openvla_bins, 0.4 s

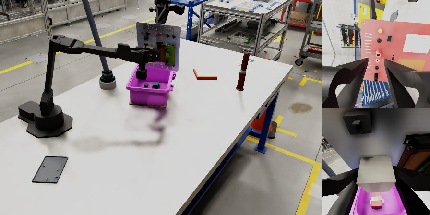R -65 -273 1499, 14 -29 95, 99 14 -10, 48. L -13 -417 1482, -16 77 -62, -2 63 78, 30. Camera 852, 3 -86 -52

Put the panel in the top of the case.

128 128 128 128 128 128 146 128 131 127 129 127 129 114
